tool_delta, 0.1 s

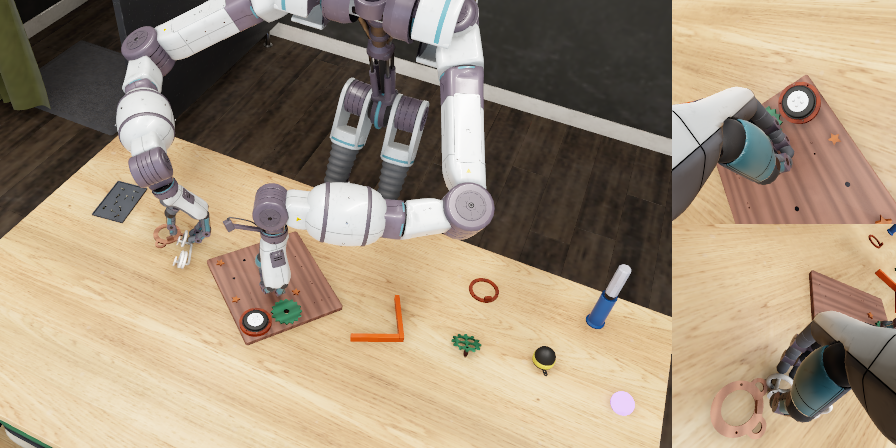R -340 1340 1227, -28 96 -3, 96 28 4, 30, tips 22 32 153, 30 83 155, 6 83 154. L -107 1318 1055, -21 88 42, -40 -47 79, 0, tips 21 -54 151, 29 -67 154, 6 -64 152. Base. Camera 2149, 4 72 69, 100 -5 0

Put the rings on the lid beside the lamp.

R499500512501500500501t500500500i500501500m501501500 L500500500t502487495i500510496m500501499 B500500500
